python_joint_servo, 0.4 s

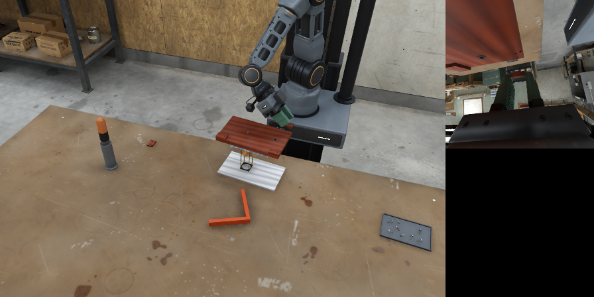R joints 29 1 135 45 71 42, 339 -13 225, 9 71 -70, -99 12 0, 23. Torso joints 460. Base. Camera 1387 123 979, -72 -24 -65, -32 95 0
arm.servo_j([0.509, 0.021, 2.362, 0.777, 1.247, 0.740])
arm.gripper.move(0.023)
torso.move(0.460)
base.move(0.000, 0.000, 0.000)

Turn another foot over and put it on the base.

arm.servo_j([0.524, 0.077, 2.384, 0.800, 1.211, 0.677])
arm.gripper.move(0.000)
